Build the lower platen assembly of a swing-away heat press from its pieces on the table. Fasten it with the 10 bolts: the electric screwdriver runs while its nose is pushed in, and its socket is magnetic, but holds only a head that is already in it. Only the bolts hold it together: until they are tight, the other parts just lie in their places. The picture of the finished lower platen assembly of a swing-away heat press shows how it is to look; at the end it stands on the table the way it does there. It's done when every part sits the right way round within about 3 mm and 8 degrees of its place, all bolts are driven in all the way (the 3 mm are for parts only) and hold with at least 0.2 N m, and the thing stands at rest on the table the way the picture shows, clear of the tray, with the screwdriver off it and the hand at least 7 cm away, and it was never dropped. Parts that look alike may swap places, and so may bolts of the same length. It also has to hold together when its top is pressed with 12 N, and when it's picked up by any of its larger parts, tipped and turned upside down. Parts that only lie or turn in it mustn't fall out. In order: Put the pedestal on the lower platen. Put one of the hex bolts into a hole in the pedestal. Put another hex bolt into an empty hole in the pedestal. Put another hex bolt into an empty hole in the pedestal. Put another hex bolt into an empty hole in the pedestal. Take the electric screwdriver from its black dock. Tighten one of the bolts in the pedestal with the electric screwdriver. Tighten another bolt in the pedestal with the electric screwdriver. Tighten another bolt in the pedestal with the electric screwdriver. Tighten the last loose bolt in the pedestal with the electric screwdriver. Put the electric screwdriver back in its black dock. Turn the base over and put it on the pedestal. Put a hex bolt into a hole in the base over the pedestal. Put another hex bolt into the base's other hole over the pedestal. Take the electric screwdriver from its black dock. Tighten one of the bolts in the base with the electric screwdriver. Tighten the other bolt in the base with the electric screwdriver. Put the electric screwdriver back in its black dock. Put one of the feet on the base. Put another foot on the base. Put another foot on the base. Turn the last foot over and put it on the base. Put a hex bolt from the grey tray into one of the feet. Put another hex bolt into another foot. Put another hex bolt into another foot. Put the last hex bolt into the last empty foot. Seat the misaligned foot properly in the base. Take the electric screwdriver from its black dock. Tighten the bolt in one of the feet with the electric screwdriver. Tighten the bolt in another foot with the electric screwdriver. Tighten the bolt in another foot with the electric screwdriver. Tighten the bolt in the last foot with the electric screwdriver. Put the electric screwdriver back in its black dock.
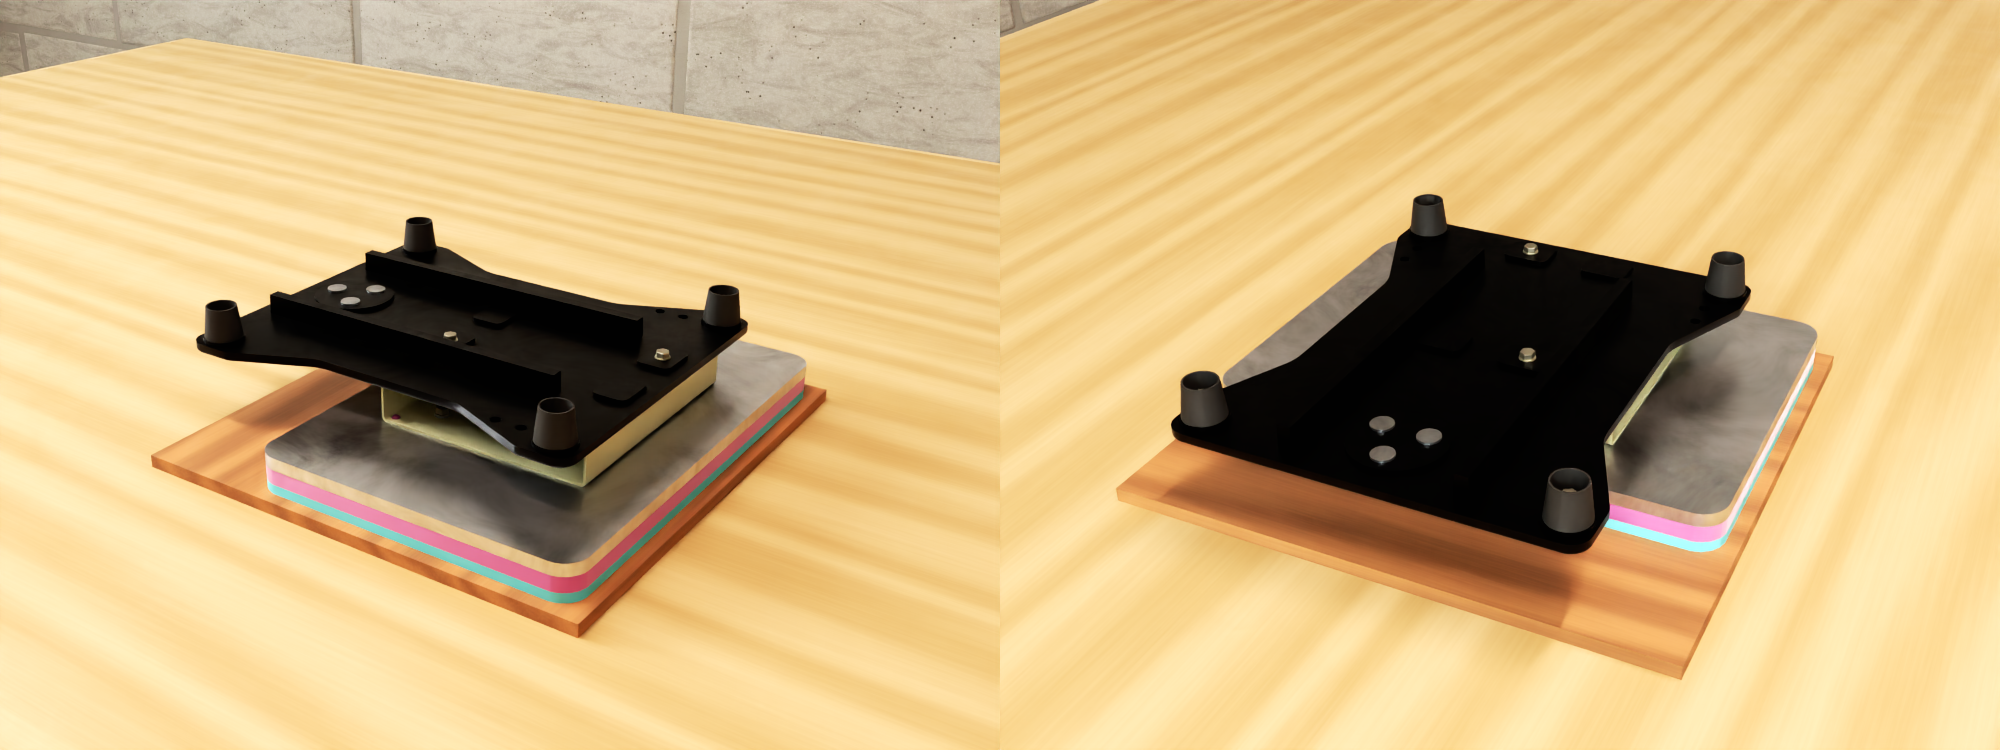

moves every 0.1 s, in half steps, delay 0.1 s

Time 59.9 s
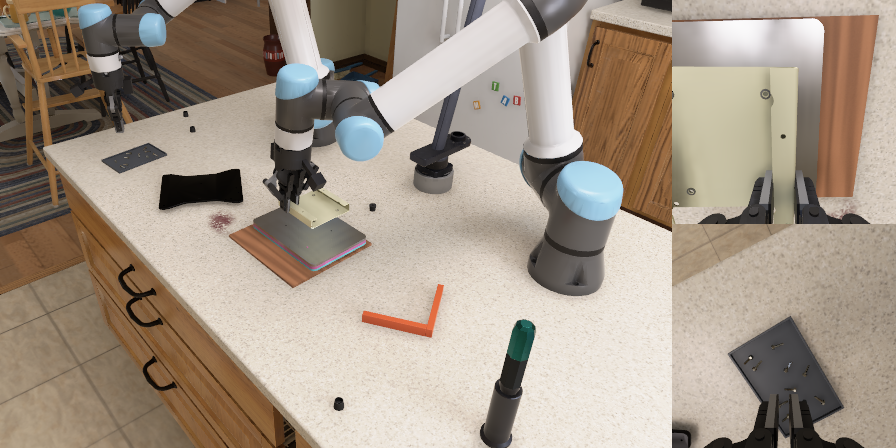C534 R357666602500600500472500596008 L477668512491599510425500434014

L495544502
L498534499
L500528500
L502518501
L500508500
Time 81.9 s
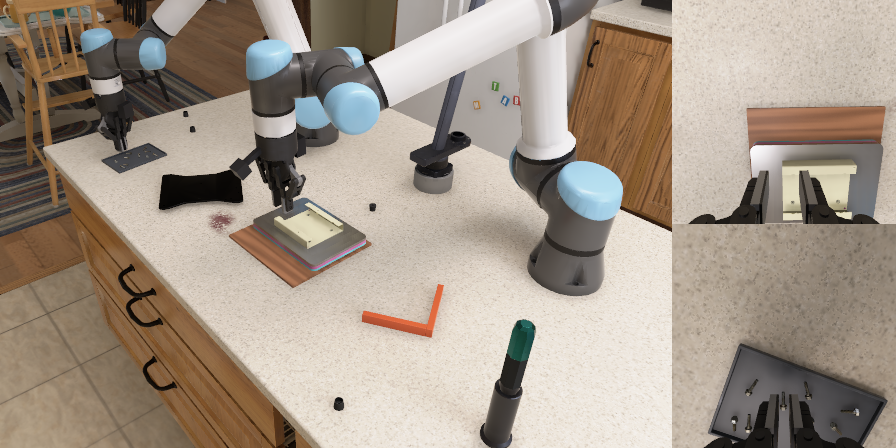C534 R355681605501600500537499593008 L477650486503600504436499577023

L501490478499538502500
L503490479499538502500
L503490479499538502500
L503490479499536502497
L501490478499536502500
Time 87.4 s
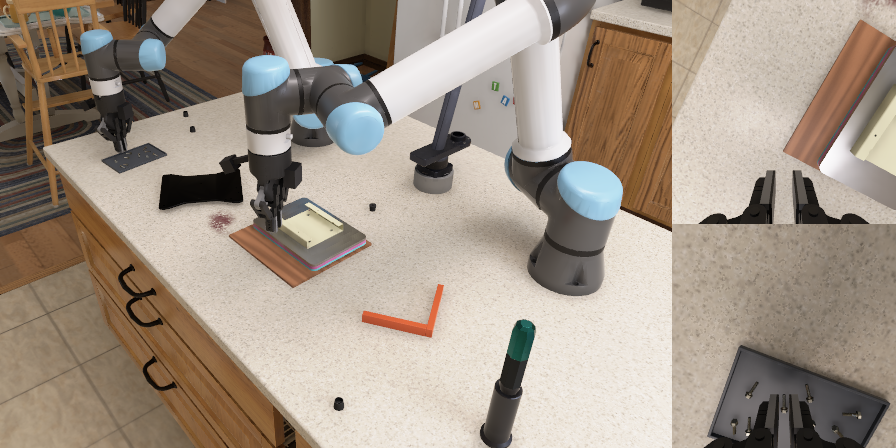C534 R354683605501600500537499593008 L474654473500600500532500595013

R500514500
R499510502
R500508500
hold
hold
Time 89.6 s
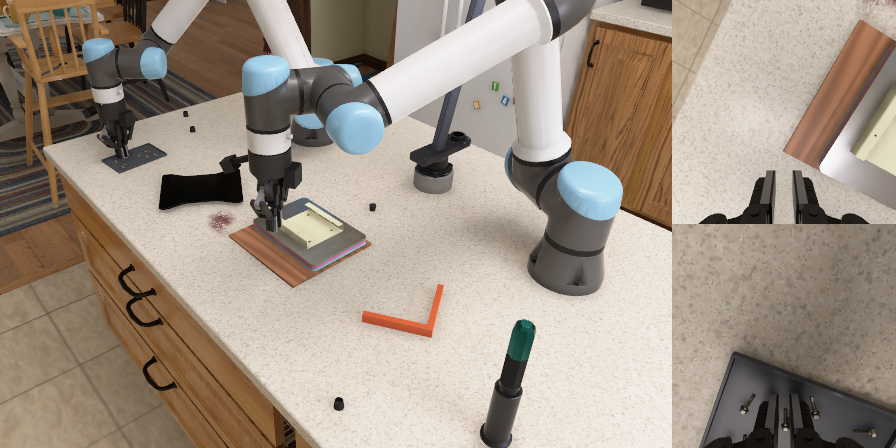C534 R354687605501600500537499593008 L474654473500600500532500595013

hold
hold
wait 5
R500500500
R502484501
R503464499
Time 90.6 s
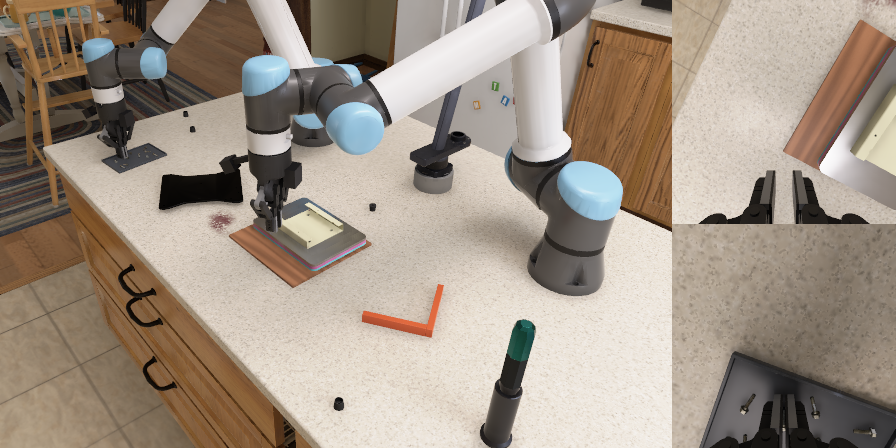C534 R354687605501600500537499593002 L474654473500600500532500595013

R512448483499498497500
R528446460496498489500
R548458440495500482500
R565480428493500477500
R573488418492500474500
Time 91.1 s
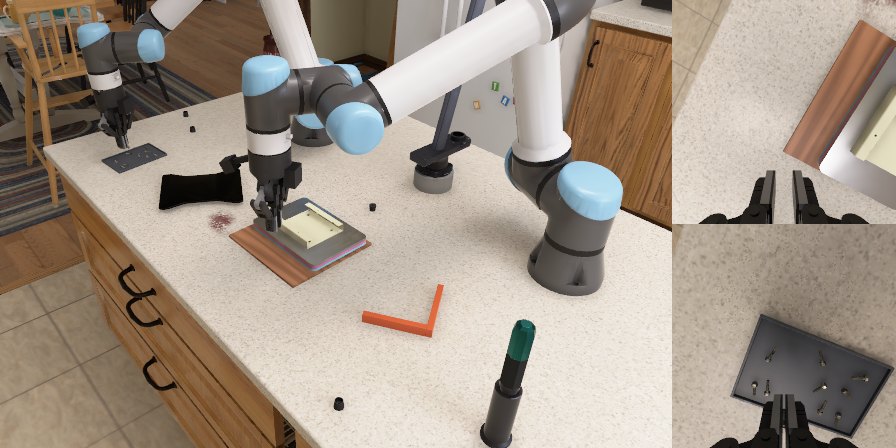C534 R360676597507600498536499593002 L474654473500600500532500595013

R573488414490500474500
R573490414490500474500
R573492414490500474500
R572494416490500474500
R575494415490498474500
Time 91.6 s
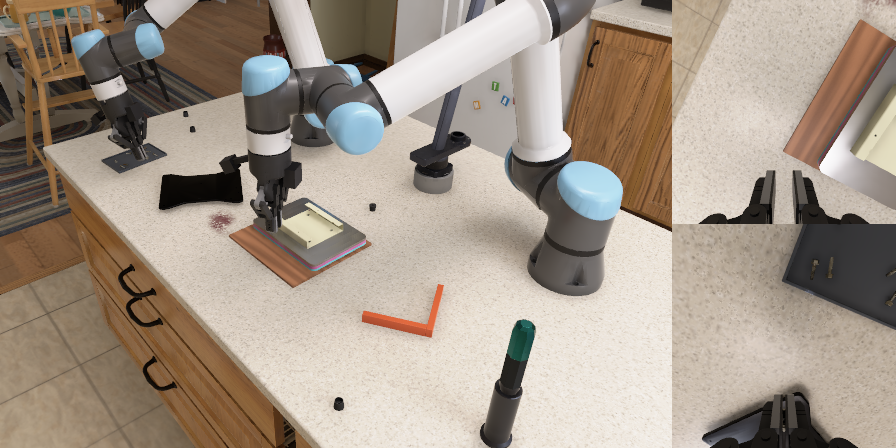C534 R380673574529595490536499593002 L474654473500600500532500595013

R574492410490498474500
R573488410490500474500
R574490412490500474500
R573490414490500474500
R574494412490500474500
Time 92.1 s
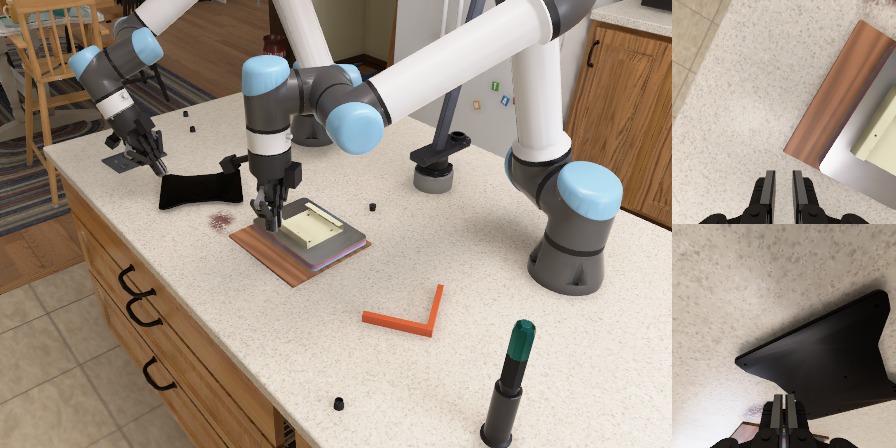C534 R399671550550585483534499594002 L474654473500600500532500595013

R573494414490500474500
R573494414490500474500
R572492411490500474500
R570492415490500474500
R569490417490500474500
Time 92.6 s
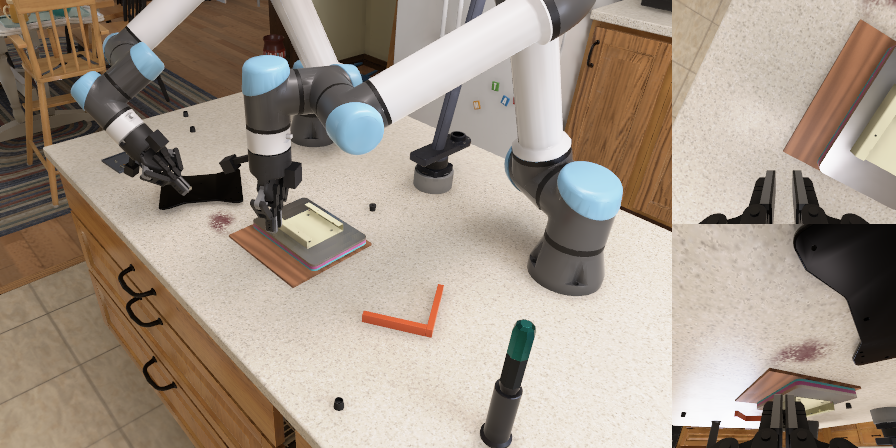C534 R419669527568570477533499594002 L474654473500600500532500595013

R568490416490502474500
R569490412490502474500
R570490411490500474500
R573492410490500474500
R570492411490500474500
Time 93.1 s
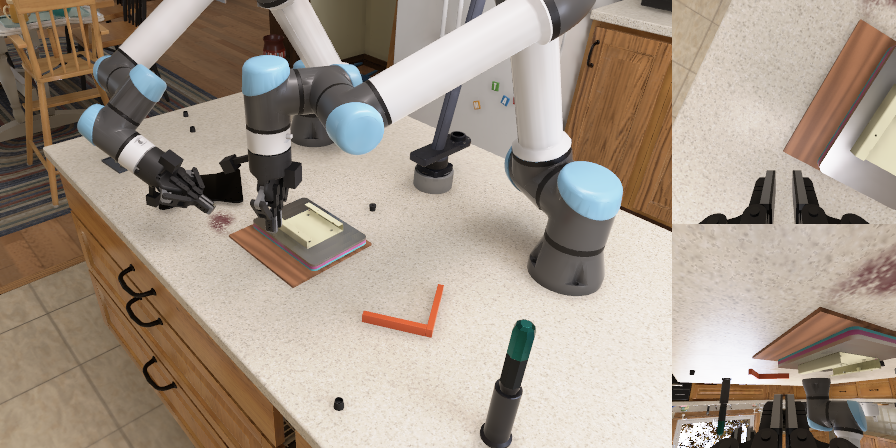C534 R437666503582550472533499595002 L474654473500600500532500595013

R571494413490500474500
R571494422491502476500
R573494429491502476500
R570496446493502477500
R566500464494500480500
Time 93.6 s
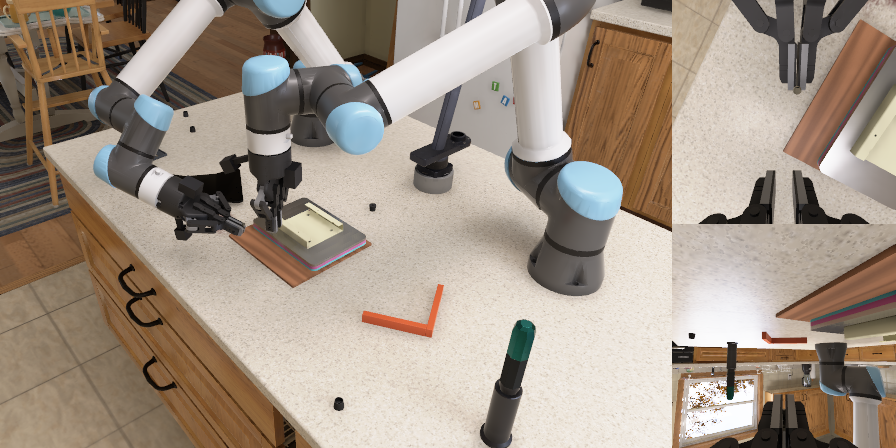C534 R456664481591529470532499595002 L474654473500600500532500595013

R551500479494500484500
R539502486496502489500
R520502494498502495500
R510500498499500497500
R500500500
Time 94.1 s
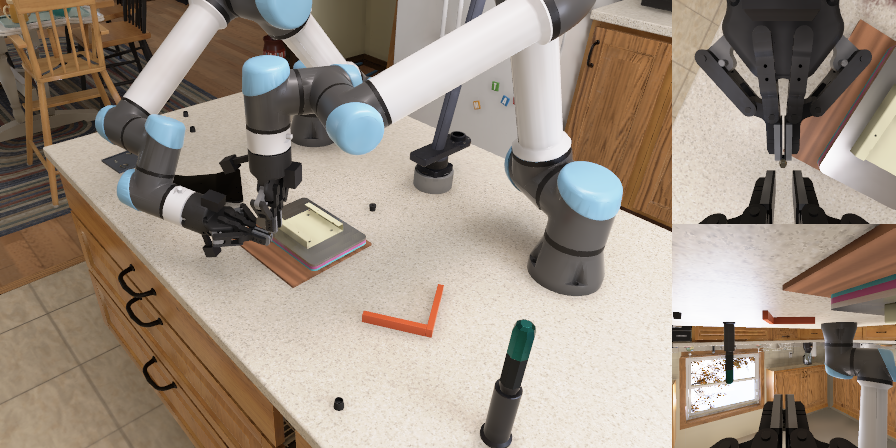C534 R469664475593517468532499595002 L474654473500600500532500595013

hold
hold
hold
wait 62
L500504500
L501510498
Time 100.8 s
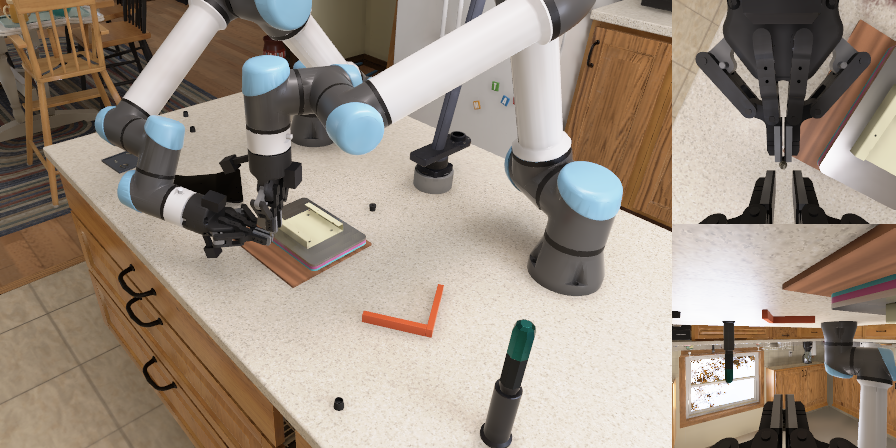C534 R469664475593517468532499595002 L474654473500600500532500595013

L501514498
L501512498
L501508498
L500506500
hold
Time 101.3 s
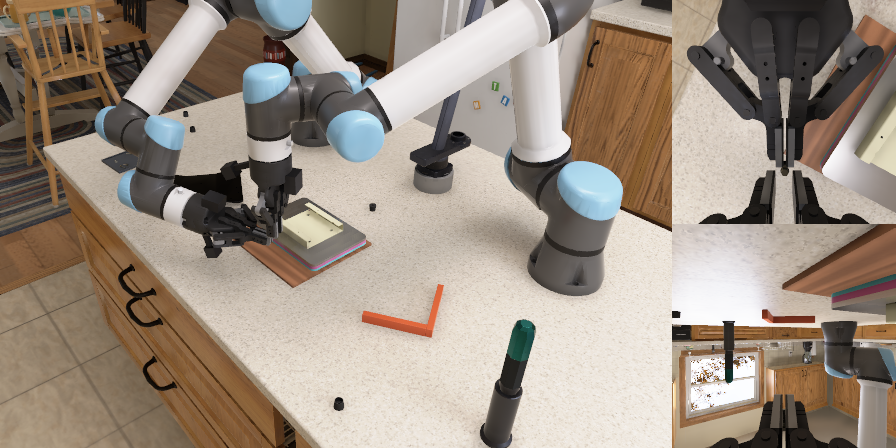C534 R469664475593517468532499595002 L474657473500600500532500595013

hold
hold
hold
L500500500500500500487
hold
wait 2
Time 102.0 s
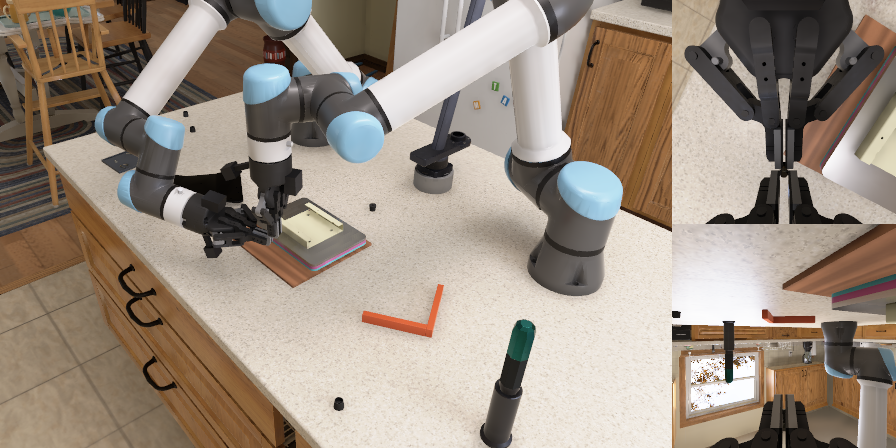C534 R469664475593516468532499595002 L474657473500600500532500595006

hold
hold
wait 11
R500500500500500500504
hold
hold
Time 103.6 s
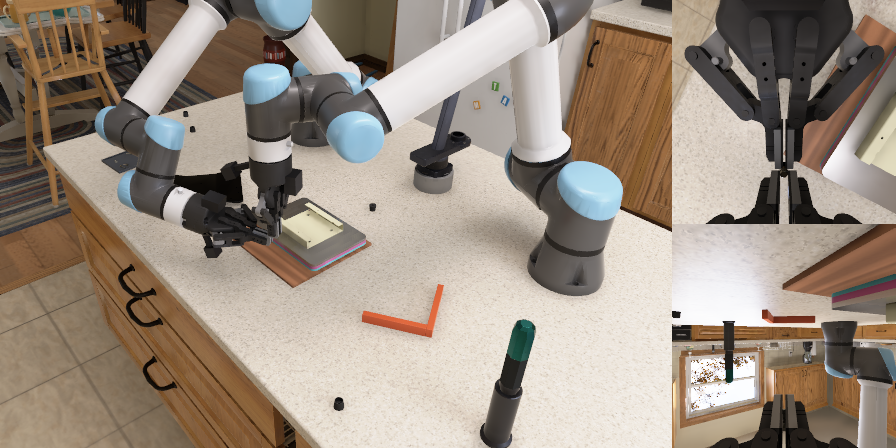C534 R469664475593517468532499595002 L474657473500600500532500595006

hold
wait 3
R487500505 L500486500500502500500
R467498511 L501466503500504500500
R446500522501502503500 L506470507500512500500
R433502534502502505500 L509490515500524500500
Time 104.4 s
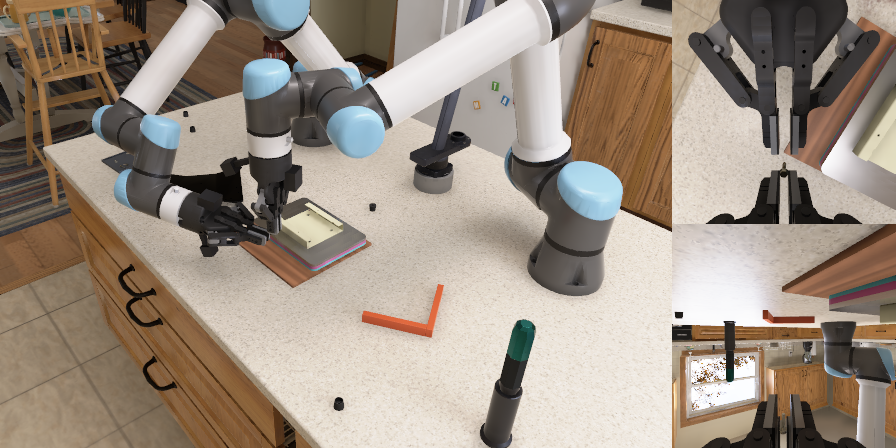C534 R466663476593517468532499595010 L474654473499600500534500594006

R426504553504504511500 L513506521501532498500
R424502569505508518500 L514506524500536500500
R425502576507510523500 L516508524500538500500
R427504577509510524500 L516510524500538500500
R429506578511510525500 L513512525500536500500
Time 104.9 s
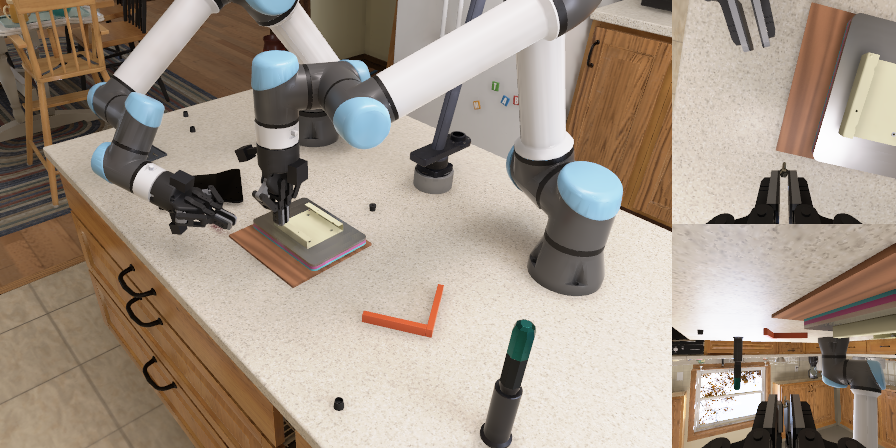C534 R447664492589529464538500593010 L478654479500600501560500580006

R428506580511510525500 L514510524500536500500
R429506578512510523500 L514510524500536500500
R429508576512508523500 L514508524500536500500
R429510576512508523500 L514510524500536500500
R427510577512510523500 L514508522500538500500
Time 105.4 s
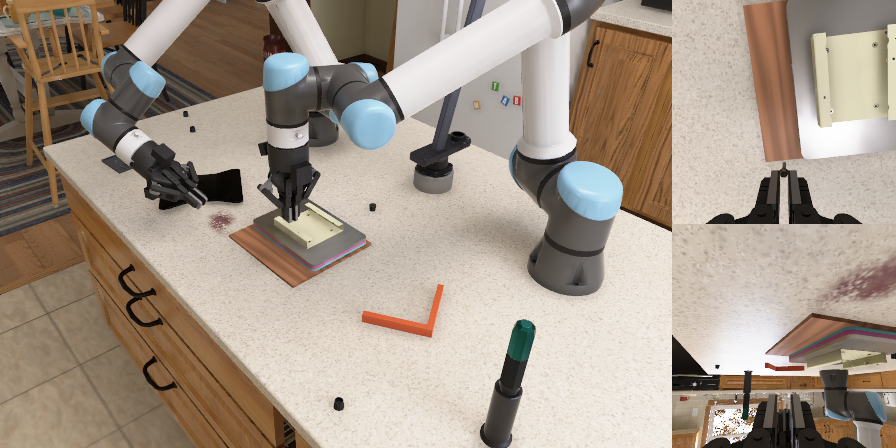C534 R427666513577549460547499588010 L481657485500600500583500555006

R427508577512510523500 L514508522500538500500
R426504579514510524500 L516508522500536500500
R428504580514510522500 L516510522500536500500
R427504577514508522500 L514508524500536500500
R427506577514508522500 L514508524500536500500
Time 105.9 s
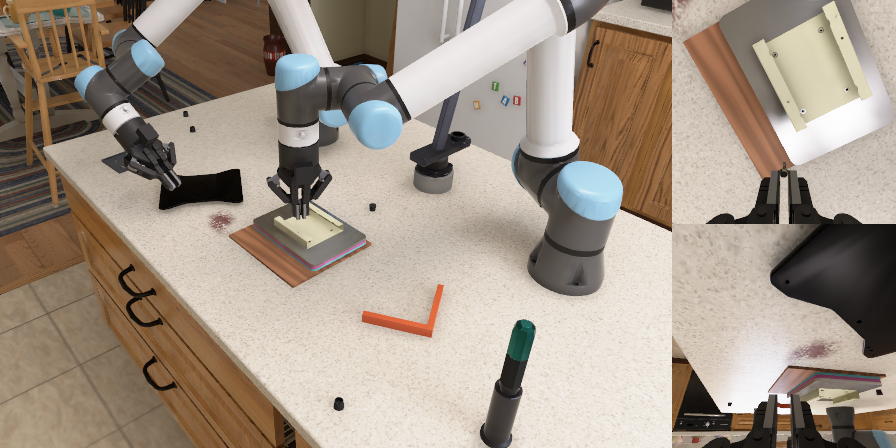C534 R408668535562568459555500583010 L486659491500600500597500523006

R429506576514510522500 L512508523500536500500
R429508576515510520500 L512508523500538500500
R427510577517510521500 L514508524500538500500
R427510577517510521500 L516510522500536500500
R427508577517510521500 L516510524500536500500
